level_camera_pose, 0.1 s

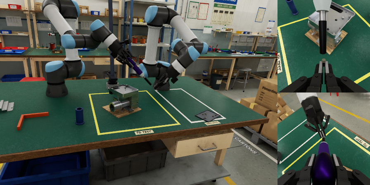R -29 236 1068, 73 68 -8, -34 25 -91, 34. L 133 361 1052, -64 77 7, 11 0 99, 3. Camera 544, 2 36 93, 100 -7 0
R493559517573568492466525409034 L533590513436577507511500599003

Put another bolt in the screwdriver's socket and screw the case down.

R493559517573568492466525409024 L533590513436577507511500599000
